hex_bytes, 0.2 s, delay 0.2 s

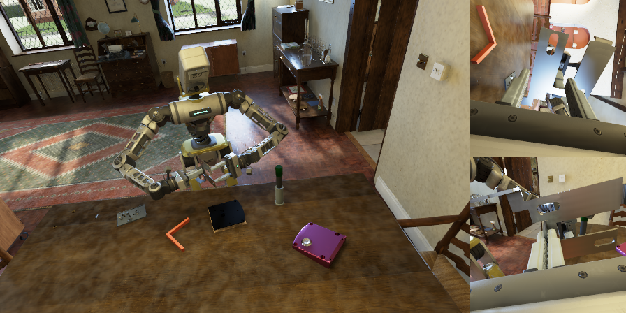R -241 721 955, 86 -5 50, 49 -18 -85, 3. L -171 741 943, -87 7 -50, -14 -98 12, 55. Base. Camera 987, -6 57 82, 99 11 0

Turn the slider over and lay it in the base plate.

75481482187D6956FAFFF81F81667D91F89671B805800800800
